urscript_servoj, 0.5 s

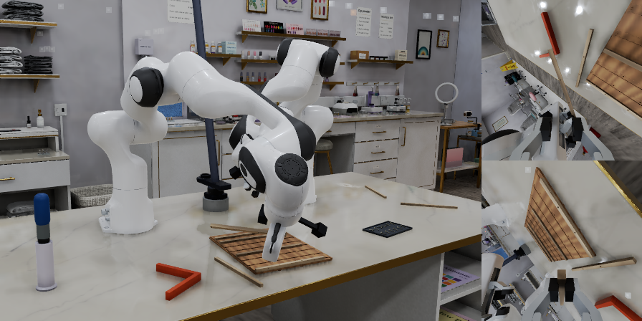R joints -1 49 10 77 19 91 -38, 652 -202 127, -61 37 -70, 40 -61 -68, 7. L joints 27 31 26 120 8 -12 46, 505 -182 201, 35 -61 -71, -5 74 -67, 24. Camera 1574 -922 509, -82 54 -17, 55 84 1
servoj([-0.0202, 0.8551, 0.1811, 1.3480, 0.3314, 1.5877, -0.6680]) # right
rq_move(232) # right
servoj([0.4777, 0.5386, 0.4466, 2.0921, 0.1481, -0.2134, 0.8109]) # left
rq_move(179) # left

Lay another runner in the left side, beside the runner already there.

servoj([-0.0268, 0.9245, 0.1904, 1.2400, 0.3588, 1.6597, -0.6241]) # right
rq_move(254) # right
servoj([0.4945, 0.7439, 0.4283, 1.8512, 0.2647, -0.1757, 0.9448]) # left
